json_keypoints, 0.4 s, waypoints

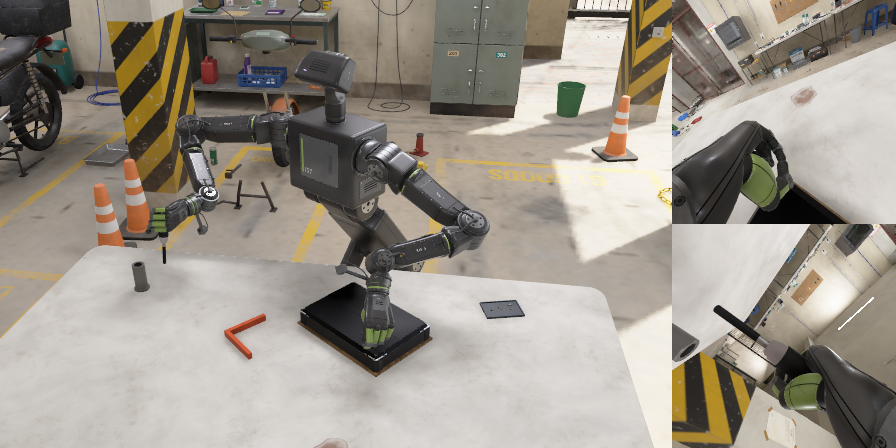R 574 -281 232, 80 -60 0, 60 80 0, 0, tips 35 62 104, 20 36 69, 5 35 71, -9 31 65, -22 31 60. L 430 471 83, 25 -5 -97, -65 -75 -13, 0, tips 18 -41 102, 19 -54 103, 6 -43 68, -10 -40 61, -21 -40 55. Base. Camera 1450 1315 1147, -65 -60 -47, -67 74 -1
{"right": {"points": [478.4, -208.1, 232.4, 567.9, -288.6, 232.2, 580.0, -272.7, 232.3], "thumb": [34.8, 61.6, 103.6], "index": [19.8, 36.1, 68.9], "middle": [5.1, 34.6, 70.6], "ring": [-8.9, 31.2, 64.8], "little": [-22.1, 31.2, 60.5]}, "left": {"points": [400.6, 477.1, 199.2, 423.6, 463.5, 81.8, 436.6, 478.5, 84.3], "thumb": [18.3, -41.4, 102.4], "index": [19.5, -53.8, 103.4], "middle": [6.5, -43.3, 68.2], "ring": [-9.7, -40.5, 60.9], "little": [-20.6, -39.6, 54.9]}, "base": [0.0, 0.0, 0.000]}

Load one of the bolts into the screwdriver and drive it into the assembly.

{"right": {"points": [471.4, -194.2, 230.4, 557.6, -278.2, 229.7, 570.3, -262.8, 229.7], "thumb": [34.7, 65.0, 101.9], "index": [18.8, 47.0, 61.7], "middle": [5.1, 44.6, 53.6], "ring": [-9.3, 42.4, 49.1], "little": [-21.2, 40.4, 50.0]}, "left": {"points": [350.6, 534.6, 194.6, 380.0, 517.4, 79.1, 386.4, 537.9, 79.6], "thumb": [17.3, -34.4, 106.4], "index": [18.5, -58.8, 107.4], "middle": [6.5, -43.3, 71.2], "ring": [-9.7, -40.4, 63.9], "little": [-20.6, -39.6, 56.9]}, "base": [-0.1, 0.1, 0.000]}
